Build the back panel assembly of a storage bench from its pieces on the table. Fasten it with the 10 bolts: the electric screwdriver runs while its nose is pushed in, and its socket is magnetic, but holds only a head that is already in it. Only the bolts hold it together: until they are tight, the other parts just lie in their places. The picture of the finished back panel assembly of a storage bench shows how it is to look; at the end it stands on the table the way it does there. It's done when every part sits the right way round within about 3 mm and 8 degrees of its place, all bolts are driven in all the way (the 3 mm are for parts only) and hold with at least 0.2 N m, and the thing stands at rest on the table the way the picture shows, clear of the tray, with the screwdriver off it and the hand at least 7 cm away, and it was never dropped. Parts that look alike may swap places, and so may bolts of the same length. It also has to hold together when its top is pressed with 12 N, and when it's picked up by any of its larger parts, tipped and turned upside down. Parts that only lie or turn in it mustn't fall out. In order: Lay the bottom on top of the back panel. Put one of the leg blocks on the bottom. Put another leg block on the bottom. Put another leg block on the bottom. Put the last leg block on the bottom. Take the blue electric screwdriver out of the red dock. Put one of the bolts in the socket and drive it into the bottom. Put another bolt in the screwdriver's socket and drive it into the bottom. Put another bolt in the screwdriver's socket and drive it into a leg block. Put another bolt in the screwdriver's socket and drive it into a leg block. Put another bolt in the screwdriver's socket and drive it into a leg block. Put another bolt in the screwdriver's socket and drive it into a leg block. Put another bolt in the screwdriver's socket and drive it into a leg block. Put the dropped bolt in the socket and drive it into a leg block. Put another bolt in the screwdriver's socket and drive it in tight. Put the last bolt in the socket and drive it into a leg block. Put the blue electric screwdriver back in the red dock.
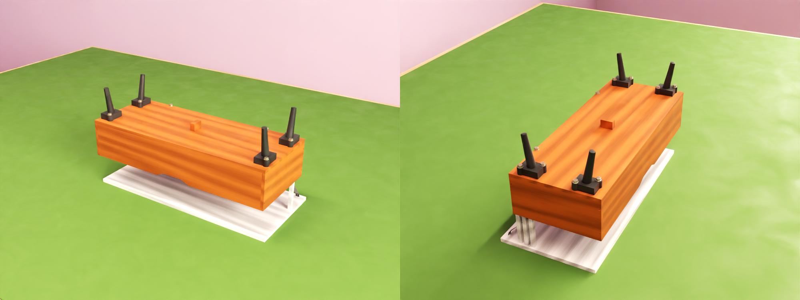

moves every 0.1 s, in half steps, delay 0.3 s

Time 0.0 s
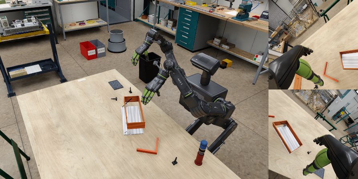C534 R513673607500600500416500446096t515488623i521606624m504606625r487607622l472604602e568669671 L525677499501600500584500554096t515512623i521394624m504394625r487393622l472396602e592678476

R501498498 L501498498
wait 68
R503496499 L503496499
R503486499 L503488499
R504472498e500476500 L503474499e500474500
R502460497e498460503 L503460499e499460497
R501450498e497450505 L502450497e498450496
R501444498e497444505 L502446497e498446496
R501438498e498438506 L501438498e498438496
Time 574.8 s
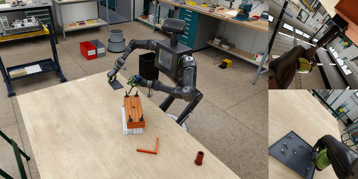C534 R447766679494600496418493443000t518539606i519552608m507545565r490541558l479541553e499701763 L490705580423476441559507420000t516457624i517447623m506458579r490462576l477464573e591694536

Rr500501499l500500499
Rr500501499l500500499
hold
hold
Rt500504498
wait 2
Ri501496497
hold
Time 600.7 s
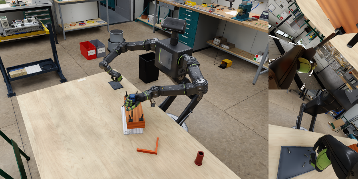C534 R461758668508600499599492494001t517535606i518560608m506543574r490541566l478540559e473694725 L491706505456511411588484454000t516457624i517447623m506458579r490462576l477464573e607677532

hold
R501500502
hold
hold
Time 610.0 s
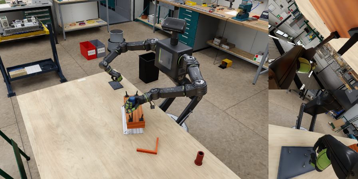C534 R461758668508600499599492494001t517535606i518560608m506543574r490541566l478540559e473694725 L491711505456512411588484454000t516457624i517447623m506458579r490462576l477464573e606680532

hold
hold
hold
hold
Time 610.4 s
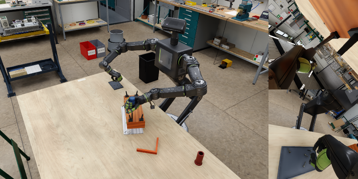C534 R461758668508600499600492494001t517535606i518560608m506543574r490541566l478540559e473694725 L491711505456512411588484454000t516457624i517447623m506458579r490462576l477464573e606680532

hold
hold
hold
hold
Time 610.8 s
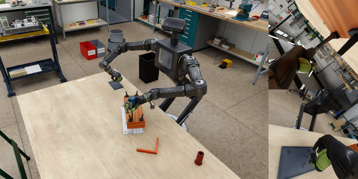C534 R461758668508600499600492494001t517535606i518560608m506543574r490541566l478540559e473694725 L491711505456512411588484454000t516457624i517447623m506458579r490462576l477464573e606680532

hold
hold
hold
hold
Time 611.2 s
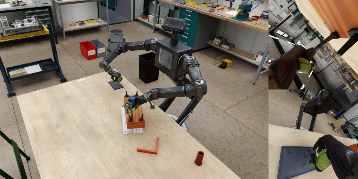C534 R461758668508600499600492494001t517535606i518560608m506543574r490541566l478540559e473694725 L491711505456512411588484454000t516457624i517447623m506458579r490462576l477464573e606680532

hold
hold
hold
hold
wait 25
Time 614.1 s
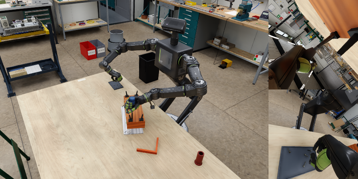C534 R461758668508600499600492494001t517535606i518560608m506543574r490541566l478540559e473694725 L491711505456512411588484454000t516457624i517447623m506458579r490462576l477464573e606680532

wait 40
R501504502 L501504502
R500518500 L501500502
R500532500 L502498503
R499538498 L502498503
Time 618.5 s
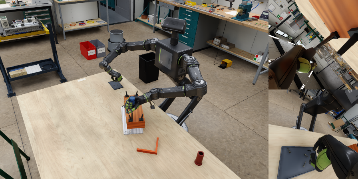C534 R461758668508600499600492494001t517535606i518560608m506543574r490541566l478540559e473694725 L491711505456512411588484454000t516457624i517447623m506458579r490462576l477464573e606680533

R500534500 L504498502499500503500
R501524502 L508496502498498508500
R501516502 L515494502499498514500
L522494501498498520500
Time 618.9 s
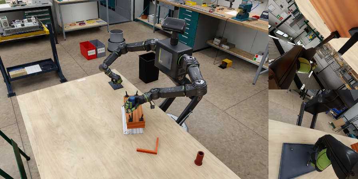C534 R461765668508600499599492494001t517535606i518560608m506543574r490541566l478540559e473697723 L491710505456512411588484454000t516457624i517447623m506458579r490462576l477464573e606680532

L525494503498496524500
L530496503499496529500e524528504
L530496503500496531500
L529498501499496529500
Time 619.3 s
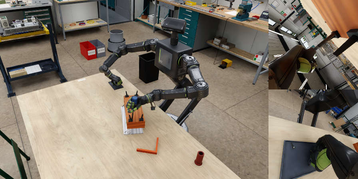C534 R461769668508600499599492494001t517535606i518560608m506543574r490541566l478540559e473699722 L494710506456506410589494456000t516457624i517447623m506458579r490462576l477464573e610684533

L525498503499496526500
L521498504499498522500
L515498502499498517500
L510496501500498512500
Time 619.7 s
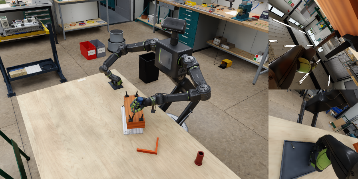C534 R461769668508600499600492494001t517535606i518560608m506543574r490541566l478540559e473699723 L501709506459496409590515459000t516457624i517447623m506458579r490462576l477464573e616691534

L504492502
L504490502
L504488502
L504488502
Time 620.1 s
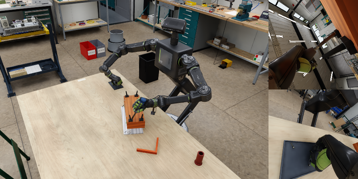C534 R461769668508600499600492494001t517535606i518560608m506543574r490541566l478540559e473699722 L504709506460491409588523459000t516457624i517447623m506458579r490462575l477464573e617693535

hold
L503494501
hold
L501496502
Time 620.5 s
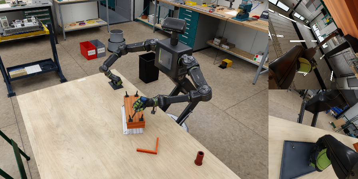C534 R461769668508600499599492494001t517535606i518560608m506543574r490541566l478540559e473699722 L504708506460491409588523459000t516457624i517447623m506458579r490462576l477464573e618692535

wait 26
R503500501
R503502501
R501502502
hold
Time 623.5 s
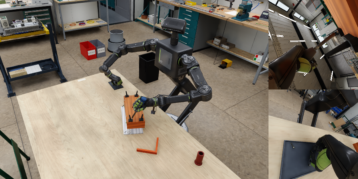C534 R461769668508600499599492494001t517535606i518560608m506543574r490541566l478540559e473699722 L504707506460491409588523459000t516457624i517447623m506458579r490462576l477464573e618692535

R501502502
hold
R502500503
Rt501499500
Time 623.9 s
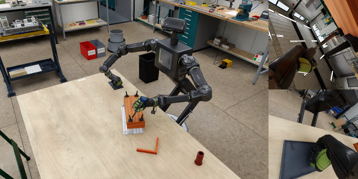C534 R461769668508600499600492494001t517535606i518560608m506543574r490541566l478540559e473699722 L504707506460491409588523459000t516457624i517447623m506458579r490462576l477464573e618692535

hold
R501500502
Rt500504500i500495500
hold
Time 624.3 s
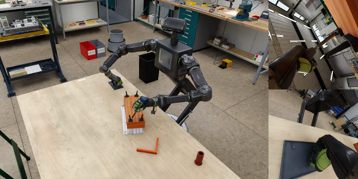C534 R461769668507600499600493494001t517535606i518560608m506543574r490541566l478540559e473699723 L504708506460491409588523459000t516457624i517447623m506458579r490462576l477464573e618692535

Ri501495500
Ri501495499
Ri501495500
R501500502t500502501
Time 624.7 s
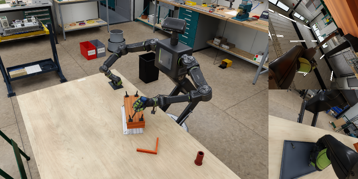C534 R461769668507600499600493494000t518538606i519556608m506543574r490541566l478540559e473699722 L504707506460491409588523459000t516457624i517447623m506458579r490462576l477464573e618692535

Rt500499500i500500499
R501500502t500502499i500498498m500500499r500500499
Rt501503497i501496497m500500497r500500497l501500497
R501500502
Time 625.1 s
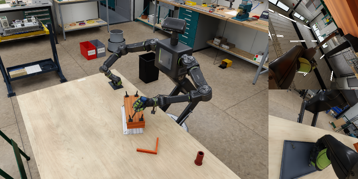C534 R461769668508600499600492494000t517539607i519552609m506543574r490541566l478540559e473699722 L504707506460491409588523459000t516457624i517447623m506458579r490462576l477464573e618692535

Rt501504498m500500497r500500497
Ri500496498m500500497r500500497l501500498
Rm500500497l500500498
Rm500500497r500500497l500500498
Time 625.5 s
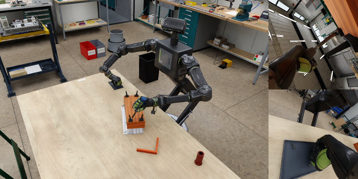C534 R461769668508600499600492494000t518539605i520552608m506543571r490541563l479540557e473699722 L504707506460491409588523459000t516457624i517447623m506458579r490462576l477464573e618692535

Rt500503499m500500497l500500498
Rm500500497r500501498l500501498e535596500
Rm500501498
Rt501503499
Rr499501499
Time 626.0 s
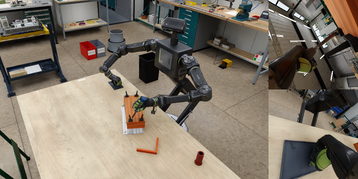C534 R461769668508600499600492494000t517539605i519552608m506543567r490540560l479540554e473699722 L504707506460491409588523459000t516457624i517447623m506458579r490462576l477464573e618692535

R501494502
R501480502
R501476502
R501486502t501504498
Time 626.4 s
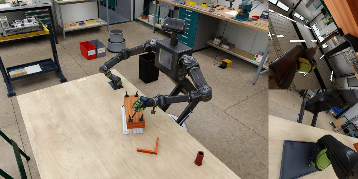C534 R461769668508600499599492494000t517539605i519552608m506544565r490541558l479541553e478711723 L504707506460491409588523459000t516457624i517447623m506458579r490462576l477464573e618692535

Rm500500499r500501499l500501499
Rm500501498
Rr500501498l500501499
hold
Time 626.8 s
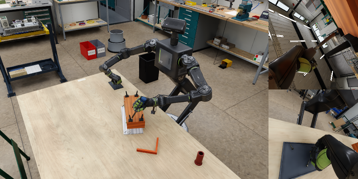C534 R461766668508600499600492494000t518539606i519552608m506544565r490542558l479541553e477710723 L504707506460491409588523459000t516457624i517447623m506458579r490462576l477464573e618692535

Rl500500499
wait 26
R501496502 L501494502
R502486499503504501500 L501482502
R502476496507512500500 L501468502
R501474490515526498500 L498452515502502499500
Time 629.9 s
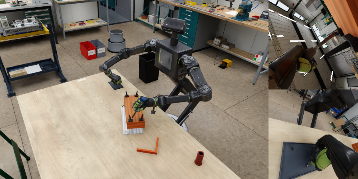C534 R461766668508600499599492494000t518539606i519552608m506545563r490543556l478542551e477710723 L504707506460491409588523459000t516457624i517447623m506458579r490462576l477464573e618692535

R501478486521536496500 L494444532504502500500
R502482480525542494500 L491448555506504499500e491480496
R502484480525546492500 L487458576508506498500
R501486483524546490500i501496497 L485468584508506498500
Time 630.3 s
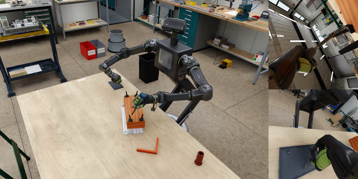C534 R461762667509599507598492479000t518539606i519552608m506545563r490543556l478542551e477709723 L503700508459492409588523459000t516457624i517447623m506458579r490462575l477464573e619690534

R500488484523546488500 L483476588509504499500
R501488483522546486500 L483482588509506499500
R502490485521546485500 L482486586508506498500e452498499
R502490485519546481500 L483488588508506498500
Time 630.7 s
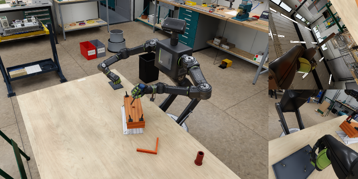C534 R462759663521595521584493446000t518539606i520552608m506545563r490543556l478542551e476709720 L500692524456497410587524457000t516457624i517447623m506458579r490462575l477464573e616688534

R502492485518546480500 L482494590509506499500
R505494485515546479500t500503499 L480502587509506499500e433510506
R505492485514546477500 L479502585508506498500
R504490488510546475500e506506522 L482502586508506498500
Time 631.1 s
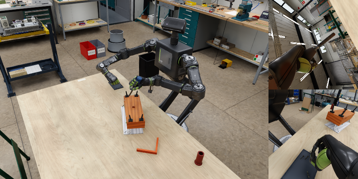C534 R462756659542587525559495419000t518539606i520552608m506545563r490543556l478542551e476709718 L496691544452503412585526454000t516457624i517447623m506458579r490462575l477464573e605688533

R506490487508548474500 L482504586508506498500
R507492489508546474500 L482506586508504498500e420514525
R507492489505546474500i500497498l501500501 L480508587509506499500
R508492486501546474500m500499501r500500501 L479510585508506498500
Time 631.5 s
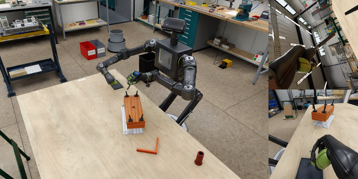C534 R464754655567574512521496402000t518539606i520552608m506545563r490543556l478542551e478711723 L490693565447509415583527451000t516457624i517447623m506458579r490462575l477464573e586692537

R510492485498546473500m500499502 L480512582508504498500e424518541
R512490486498546473500r500499502l501499501 L480516582508506498500
R512490486496546474500 L481520584508506498500
R512488486492546475500 L483524583508504498500e437524555
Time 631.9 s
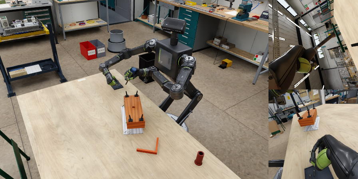C534 R466753651579560490490497401000t518539606i519552608m506545564r490543557l478542551e481713729 L486695582445513418582529450000t516457624i517447623m506458579r490462575l477464573e573695542

R514488484490546476500 L482524581506506499500
R515486482488546477500e534502547 L481528577506506499500
R518486480485544479500 L480534571506504499500
R516484481487538482500e540520532 L479534555506504499500
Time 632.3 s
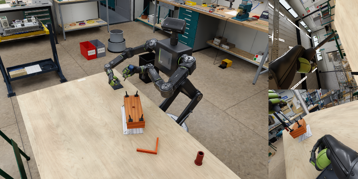C534 R468750647581543459456499410000t518539606i519552608m506544565r490542558l479541552e488715741 L480701600442518421580530448000t516457624i517447623m506458579r490462575l477464573e558700554

R516480481489530486500 L483536541
R516476483493518492500t500504498i501495497e526518512 L488530523
R514474489496508498500m500501499r500501499l500501499 L493522511
R509482495r500501498e507506503 L499510505
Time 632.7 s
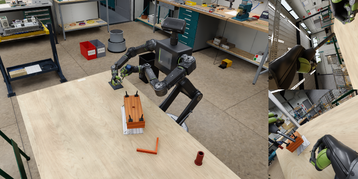C534 R471746641568524431429500430000t518539606i519552608m506544565r490542558l479541552e498718751 L475710616440521423579531447000t516457624i517447623m506458579r490462575l477464573e548708568

R503492498m500501498
hold
hold
hold
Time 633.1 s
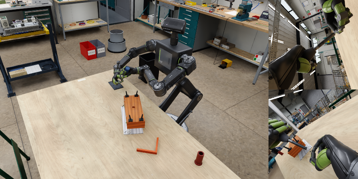C534 R472743640566523428426500432000t518540606i519552608m506545564r490543557l478542552e500719752 L473713617439521423579531447000t516457624i517447623m506458579r490462575l477464573e548710569

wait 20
R503494498
R502490496
R502488496
R502488496
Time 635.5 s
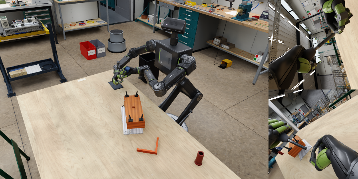C534 R472743640566522428426500432000t518539606i519552608m506545563r490543556l478542551e500720752 L473713617439521423578531446000t516457624i517447623m506458579r490462575l477464573e548710569

R505490497
hold
hold
hold
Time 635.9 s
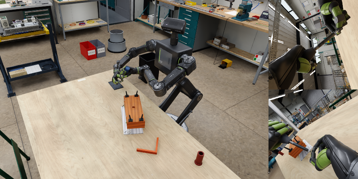C534 R472740639566522428426500432000t518539606i519552608m506545563r490543556l478542551e499719752 L473713617439521423578531446000t516457624i517447623m506458579r490462575l477464573e548710569

hold
hold
hold
R502496499
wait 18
Rt501508496i502492495m500499501
R503494498t502512493i503488491
R505494497t502513493i503487491
hold
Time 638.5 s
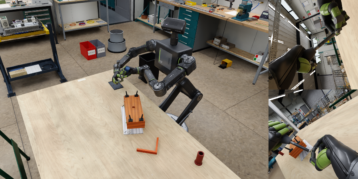C534 R472740639566522428426500432000t518539606i519552608m506545563r490543556l478542551e499719752 L473713617439521423578531446000t516457624i517447623m506458579r490462575l477464573e548710569

R504496500m500501499
R503494498t501511494i503488492
R503494498
R503494498m500500501
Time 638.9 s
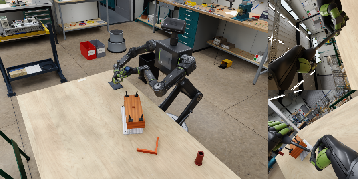C534 R473740638566522428426500432000t518540606i519551608m506544563r490543556l478542551e499718752 L473713617439521423578531446000t516457624i517447623m506458579r490462575l477464573e548710569

R504492500503500501500t501510494i502490492
R504490500505502501500t501507496i502492494m500499502r500500501l500500501
R505488497508502502500t501503498i501495496m500499502r500499502l500499502
R505488497511502503500t501502499i500496497m500499504r500499503l501499503
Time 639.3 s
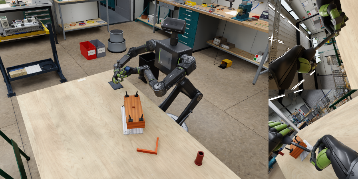C534 R473739638566523428426500432000t517540606i519551608m506545563r490543556l478542551e499718752 L473713617439521424578531446000t516457624i517447623m506458579r490462575l477464573e548710569

R507488496511502503500r500499503l501499503
R507486496509502504500m500500504r500499503
R508486493507502503500l500499502
R508486493
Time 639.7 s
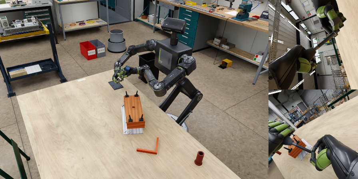C534 R473738638564529429425504434000t517539606i519551608m506544567r490542560l479541554e496712754 L473713617439522424578531446000t516457624i517447623m506458579r490462575l477464573e548710569

R507486496
hold
R504488495t501504498i501495497
Rt501505498
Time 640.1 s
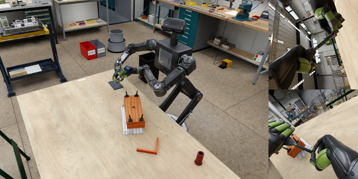C534 R474737638563532429424506435000t517539606i519552608m506544569r490541561l479540556e495709755 L473713617439522424578531446000t516457624i517447623m506458579r490462575l477464573e548709569

Rt501505497i501494496l500501499
Rt501506497m500500499r500500499
Ri501493495
Rt502507497i502492495
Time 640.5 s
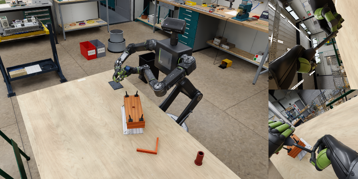C534 R473736638563532430424506435000t517539606i519552608m506544569r490541561l479540556e495709755 L473712617439522424578532446000t516457624i517447623m506458579r490462575l477464573e548709569

Rm500500499r500501499l500500499
Rt501505498i501493496
hold
Rt501504498i501494496l501500500
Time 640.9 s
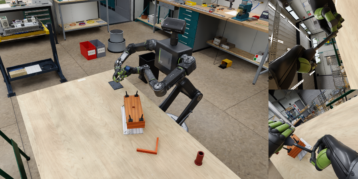C534 R473736638563532429424506435000t517540606i519552608m507544568r490541561l478540555e495709755 L473712617439522424578532446000t516457624i517447623m506458579r490462575l477464573e548709569

hold
Rt501503498i501495496m500500501r500499501
Rt501503499i501495497l500500501
Rm500500502
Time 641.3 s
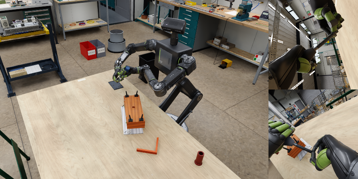C534 R473736638563532429424506435000t517540606i519552608m507544568r490542560l479540554e495709755 L473712617439522424578532446000t516457624i517447623m506458579r490462575l477464573e548709569

Rr500500501
Ri501495496
Rt501504498i501494496
Rt501505497i501493495m500500499r500500499
